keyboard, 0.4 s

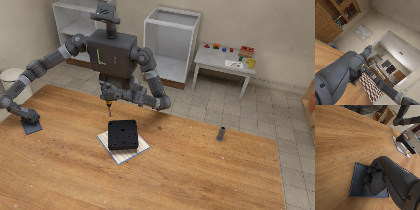R -726 1125 1094, 0 100 0, 95 0 31, 4, tips 18 34 107, 18 61 108, 6 43 74, -10 41 66, -21 39 59. L -261 777 1066, -82 -11 57, 54 19 82, 0, tips 67 -94 79, 21 -34 67, 6 -30 60, -11 -26 55, -29 -43 71. Base. Camera 1126, 5 65 76, 100 -7 0

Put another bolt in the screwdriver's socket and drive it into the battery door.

R> w1 x2 thumb 0 2 -2 index 0 -2 -1 ring 0 0 -1
